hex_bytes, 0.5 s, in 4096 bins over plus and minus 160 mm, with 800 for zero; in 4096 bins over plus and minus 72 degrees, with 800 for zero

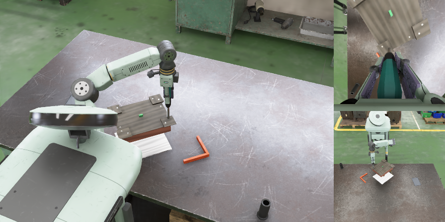R -9 1124 1271, 1 100 0, 14 0 99, 27. Base. Camera 1448, -1 69 73, 100 1 0

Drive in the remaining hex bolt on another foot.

801808808800800800FF4800800800
